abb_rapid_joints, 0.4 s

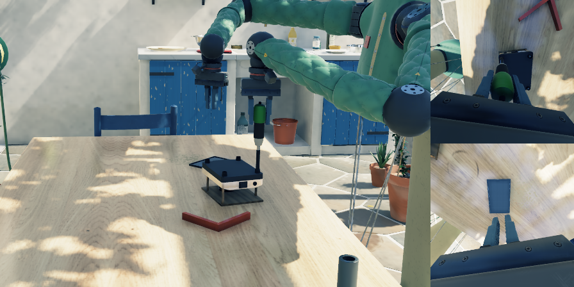R joints 97 45 -108 117 88 -76 15, 677 -148 212, 1 0 -100, 84 -54 0, 13. L joints 54 59 -55 129 77 -104 -33, 592 281 244, 0 2 -100, 99 -10 0, 36. Torso joints 719. Camera 952 1983 593, -13 -96 -24, -99 13 2
T_ROB_R: MoveAbsJ [96.6,44.7,-107.6,116.8,87.7,-76.0,14.8], vmax, fine, tool0;
T_ROB_R: g_MoveTo 13.0;
T_ROB_L: MoveAbsJ [54.2,59.5,-54.9,129.2,77.4,-103.9,-33.3], vmax, fine, tool0;
T_ROB_L: g_MoveTo 36.5;
Set_torso [719.4];

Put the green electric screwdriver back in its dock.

T_ROB_R: MoveAbsJ [96.6,44.7,-107.6,116.9,87.7,-76.0,14.9], vmax, fine, tool0;
T_ROB_L: MoveAbsJ [54.6,59.5,-54.6,129.4,77.7,-104.3,-33.2], vmax, fine, tool0;
T_ROB_L: g_MoveTo 0.5;
